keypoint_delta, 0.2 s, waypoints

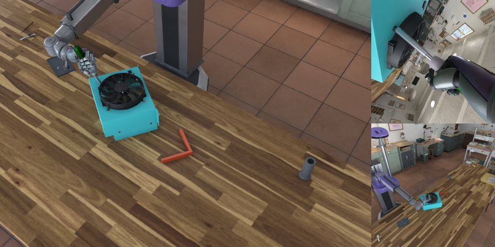R -375 1081 1141, 34 9 -94, 94 -14 33, 0, tips 35 65 102, 18 32 75, 6 29 74, -8 27 69, -18 29 64. Base. Camera 1344, 0 77 63, 100 0 0

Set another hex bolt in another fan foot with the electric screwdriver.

R501500498500501499500501499t499501499i500499499m500501500r500500499l502500493 B500500500
